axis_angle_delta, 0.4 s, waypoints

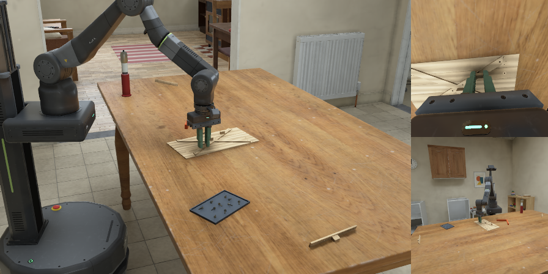R 619 -254 788, 0 1 -100, -89 -46 0, 17. Base. Camera 554 -1679 1420, 5 92 -39, 100 -5 0

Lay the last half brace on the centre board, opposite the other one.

position: 0.0 0.0 -0.2; gripper: 1.0
base: 0.0 0.0 0.0
